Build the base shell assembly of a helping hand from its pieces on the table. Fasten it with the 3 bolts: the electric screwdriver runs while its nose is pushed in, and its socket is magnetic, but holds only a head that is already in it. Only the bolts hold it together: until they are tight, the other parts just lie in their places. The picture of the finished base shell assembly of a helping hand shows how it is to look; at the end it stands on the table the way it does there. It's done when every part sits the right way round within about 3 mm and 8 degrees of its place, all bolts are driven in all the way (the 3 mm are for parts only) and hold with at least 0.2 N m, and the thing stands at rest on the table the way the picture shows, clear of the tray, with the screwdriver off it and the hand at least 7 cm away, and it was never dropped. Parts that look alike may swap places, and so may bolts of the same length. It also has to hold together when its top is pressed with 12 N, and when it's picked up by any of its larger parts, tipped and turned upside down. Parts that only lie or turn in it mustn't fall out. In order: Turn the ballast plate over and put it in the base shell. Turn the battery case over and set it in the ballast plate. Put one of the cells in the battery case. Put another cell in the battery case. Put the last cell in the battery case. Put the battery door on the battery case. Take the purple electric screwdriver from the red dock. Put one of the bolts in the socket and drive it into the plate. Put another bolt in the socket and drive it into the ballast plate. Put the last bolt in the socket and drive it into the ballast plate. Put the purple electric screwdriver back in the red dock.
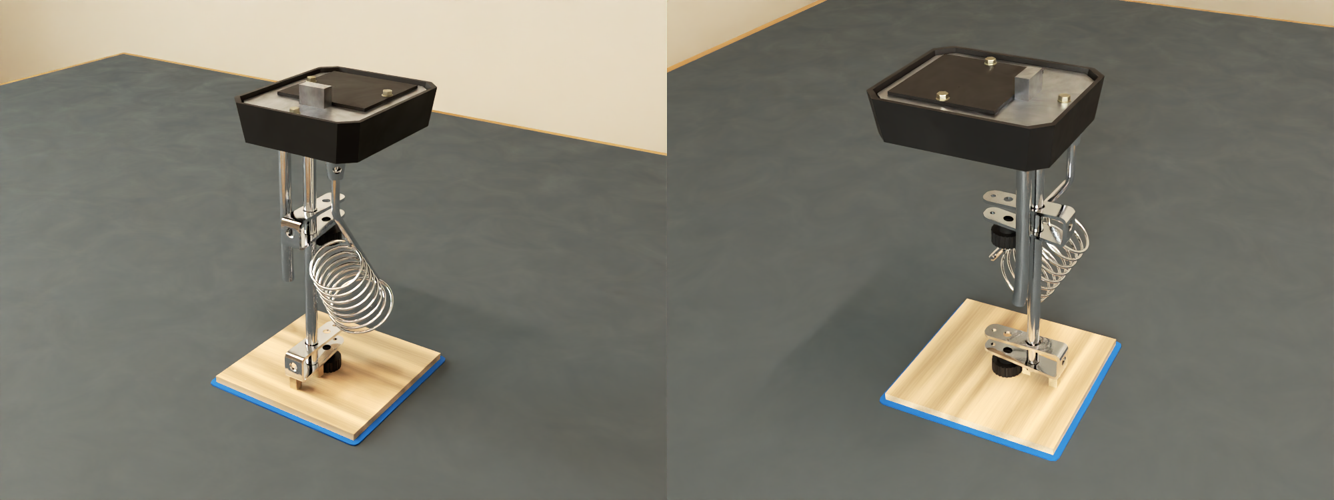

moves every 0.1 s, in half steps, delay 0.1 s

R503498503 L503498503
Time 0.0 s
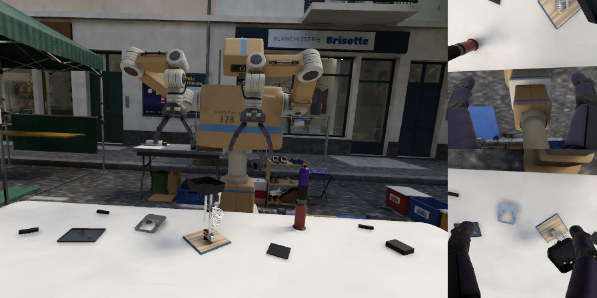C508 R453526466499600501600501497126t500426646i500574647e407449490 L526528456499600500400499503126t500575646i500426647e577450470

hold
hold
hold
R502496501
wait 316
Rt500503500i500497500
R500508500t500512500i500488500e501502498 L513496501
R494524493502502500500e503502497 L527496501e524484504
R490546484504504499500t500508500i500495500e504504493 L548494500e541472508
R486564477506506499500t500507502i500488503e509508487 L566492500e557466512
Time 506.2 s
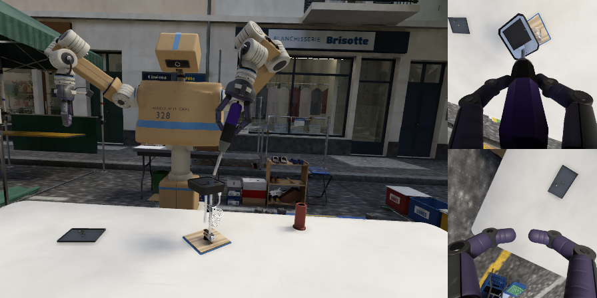C508 R358516455501600501546501411014t500484630i500515630e327440499 L506509422474596491595527514027t500523646i500480646e547441479

L501508498
L500504502
hold
hold
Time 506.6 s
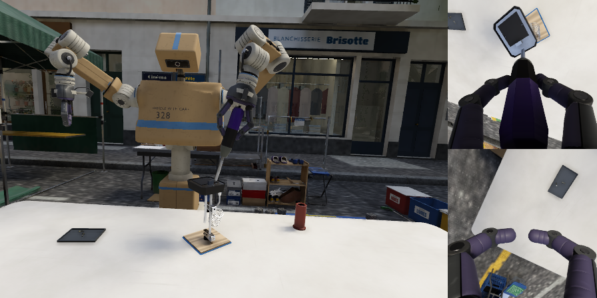C508 R358516455501600501546501411014t500484630i500515630e327440499 L507512420475596490595526514027t500523646i500480646e547442478

hold
hold
hold
hold
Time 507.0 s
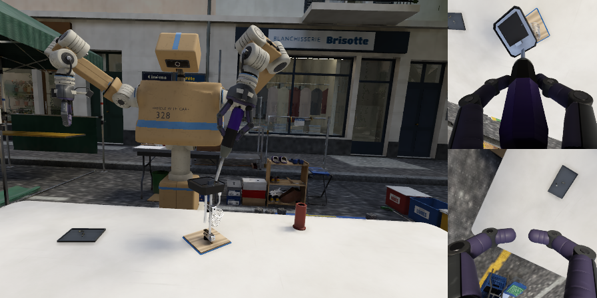C508 R358516455501600501546501411014t500484630i500515630e327440499 L507512420475596490595526514027t500523646i500480646e547442478

hold
hold
hold
hold
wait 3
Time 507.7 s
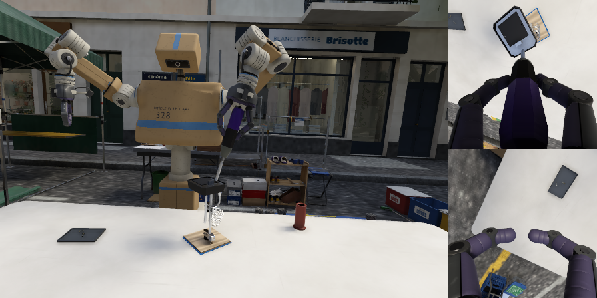C508 R358516455501600501546501411014t500484630i500515630e327440499 L507512420475596490595526514027t500523646i500480646e547442478

hold
hold
hold
hold
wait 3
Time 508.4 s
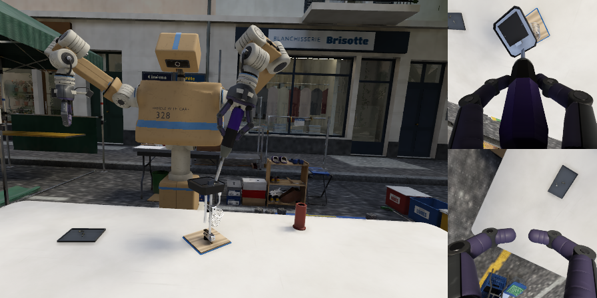C508 R358516455501600501546501411014t500484630i500515630e327440499 L507512420475596490595526514027t500523646i500480646e547442478

hold
hold
hold
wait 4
L499496504
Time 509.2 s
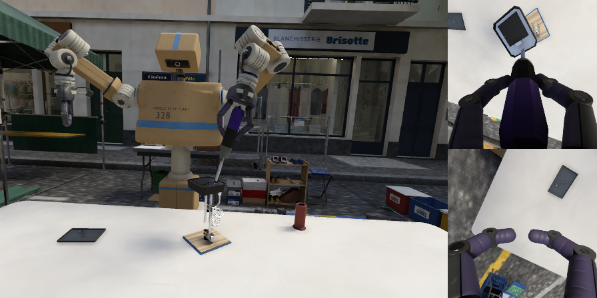C508 R358516455501600501546501411014t500484630i500515630e327440499 L507512420475596490595526514027t500523646i500480646e547442478

hold
L499498504
hold
L501498504
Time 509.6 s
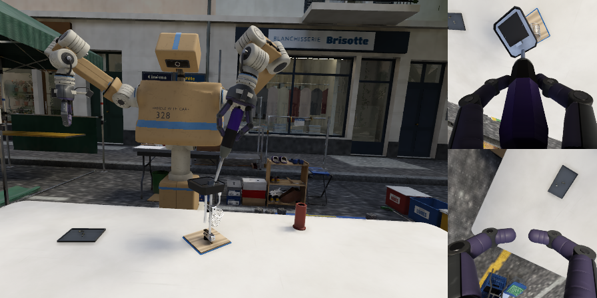C508 R358516455501600501546501411014t500484630i500515630e327440499 L506513420475596490595526514027t500523646i500480646e547442478

L501498504
L501498504
L500498502
L500500502
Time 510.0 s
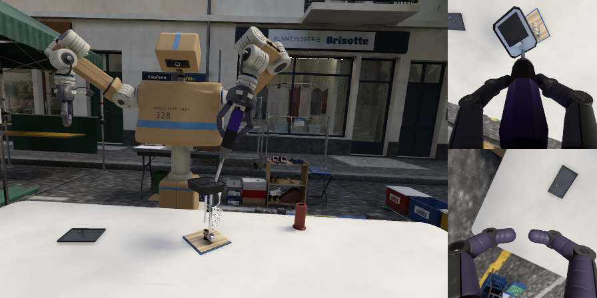C508 R358516455501600501546501411014t500484630i500515630e327440499 L506513420475596490595526514027t500523646i500480646e547442478

hold
L499498504
L499498504
L501500504
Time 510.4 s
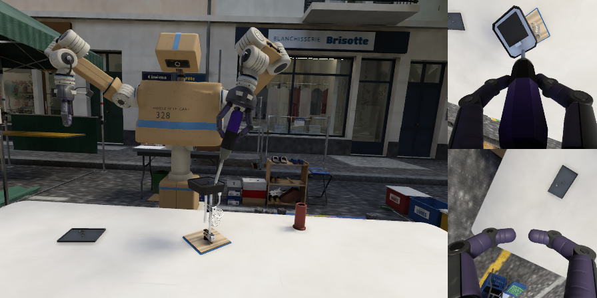C508 R358516455501600501546501411014t500484630i500515630e327440499 L506514420475596490595526514027t500523646i500480646e547443478

hold
L501494504
hold
hold
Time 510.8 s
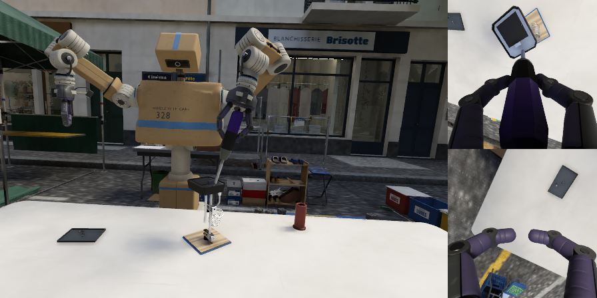C508 R358516455501600501546501411014t500484630i500515630e327440499 L506514420475596490595526514027t500523646i500480646e548443478

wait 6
L501496504
hold
L499496504500500498500
L497494503501500496500
L488492503502500491500
L482490501501500487500
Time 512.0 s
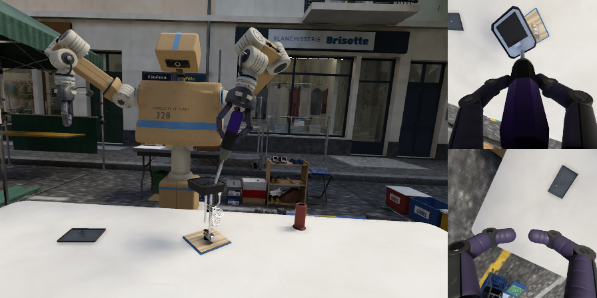C508 R358515455501600501546501411014t500484630i500515630e327440499 L506514420476597491596525514027t500523646i500480646e546443477

L477490500500502485500
L477492500500500485500
L475492500502500483500
L473492501501500481500
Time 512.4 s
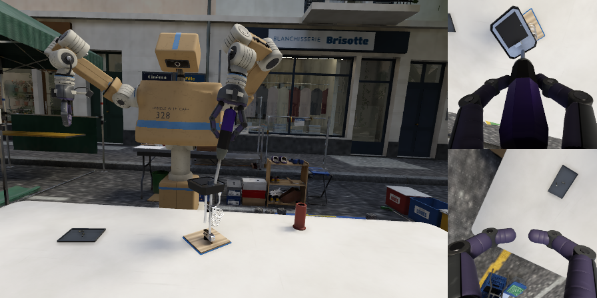C508 R358516455501600501546501411014t500484630i500515630e327440499 L502513419486599492598515514027t500523646i500480646e537440475

L471492501501500481500
L473494501502500483500
L484496502501500489500
L497496503
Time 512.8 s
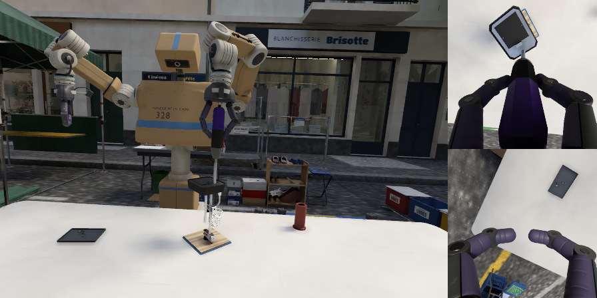C508 R358516455501600501546501411014t500484630i500515630e327440499 L496513419500600494599501514027t500523646i500480646e522438472

hold
hold
hold
hold
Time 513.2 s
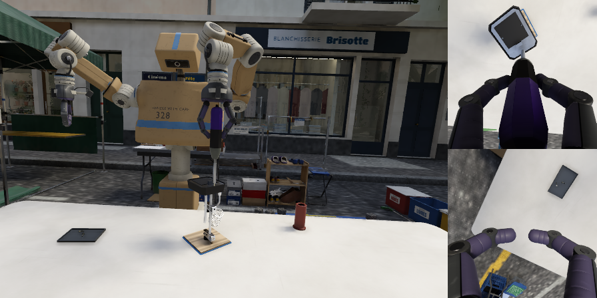C508 R358516455501600501546501411014t500484630i500515630e327440499 L495513419502600494599499514027t500523646i500480646e520438472

hold
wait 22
L501496504
L501498504
L499498504
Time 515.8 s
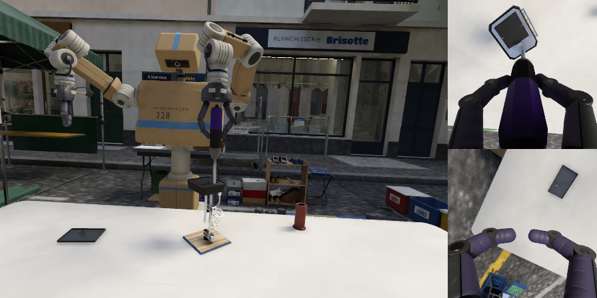C508 R358516455501600501546501411014t500484630i500515630e327440499 L495513419501600494599499514027t500523646i500480646e520438472

L499498504
L501500504
hold
L501500504
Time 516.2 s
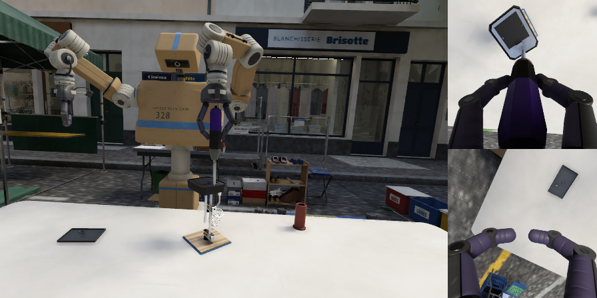C508 R358516455501600501546501411014t500484630i500515630e327440499 L495514419502600494599499514027t500523646i500480646e520439472

hold
L501496504
L503494503
hold
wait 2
